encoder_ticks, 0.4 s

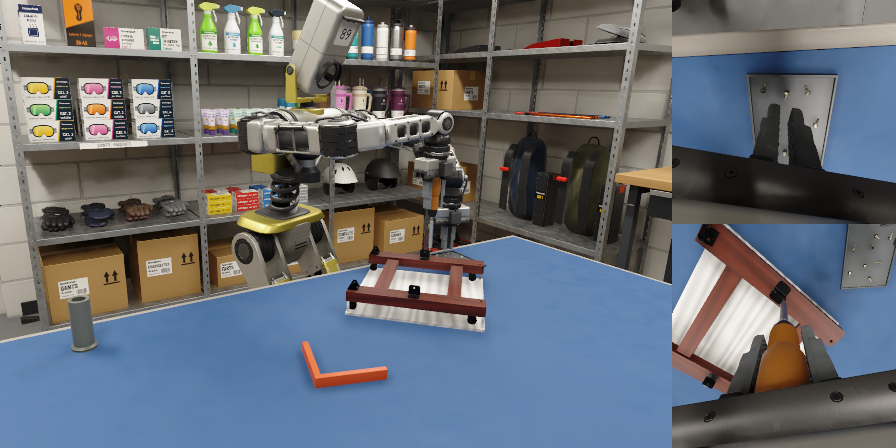R joints 92 9 -85 80 -89 96 -94, 459 19 213, 0 1 -100, 26 97 1, 35. L joints 73 50 -92 104 75 -78 19, 420 213 43, 0 0 -100, 61 80 0, 10. Torso joints 385. Base. Camera 1036 -1170 507, -58 77 -26, 80 60 1
3095,2146,1084,2954,1034,3137,980,35,2874,2612,1000,3232,2902,1161,2265,10,385,0,0,2048

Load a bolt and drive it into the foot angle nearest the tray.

3094,2147,1085,2991,1036,3137,1015,0,2862,2609,996,3221,2895,1171,2260,10,386,0,0,2048
